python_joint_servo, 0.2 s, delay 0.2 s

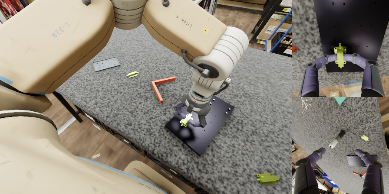R joints 169 44 -130 103 -85 36 -12, 393 -371 311, 34 1 -94, -82 50 -29, 80, tips 0 -49 146, 0 48 146. L joints 119 -9 -119 89 -57 25 -95, 380 29 28, 0 0 -100, -22 -97 0, 9, tips 0 14 130, 0 -12 131. Torso joints 357. Base. Head 33 51. Camera 102 39 459, 53 34 -78, 54 -84 0
right.servo_j([2.951, 0.768, -2.260, 1.804, -1.481, 0.631, -0.215])
right.gripper.move(0.080)
right.move_thumb(0.000, -0.049, 0.146)
right.move_index(0.000, 0.048, 0.146)
left.servo_j([2.075, -0.150, -2.086, 1.549, -0.997, 0.431, -1.651])
left.gripper.move(0.009)
left.move_thumb(0.000, 0.014, 0.130)
left.move_index(0.000, -0.012, 0.131)
torso.move(0.357)
base.move(0.000, 0.000, 0.000)
head.move(0.569, 0.891)

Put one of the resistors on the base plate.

right.move_index(0.000, 0.049, 0.146)
left.servo_j([2.064, -0.155, -2.094, 1.534, -0.992, 0.435, -1.662])
left.gripper.move(0.000)
left.move_thumb(0.000, 0.010, 0.128)
left.move_index(0.000, -0.006, 0.128)
head.move(0.567, 0.891)
